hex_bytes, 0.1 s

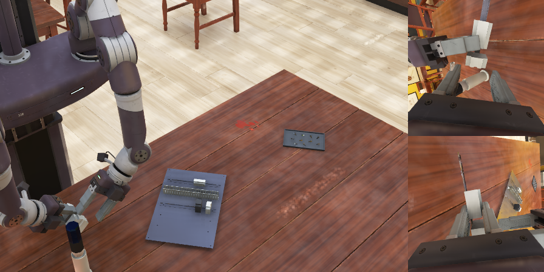R -379 1118 993, 44 70 57, 60 -69 39, 28. L -309 1083 975, -60 70 -39, 64 71 30, 61. Base. Camera 1218, 0 64 77, 100 -1 0

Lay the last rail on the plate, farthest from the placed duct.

800800800800800800C978027FA8288008008005A2800800800
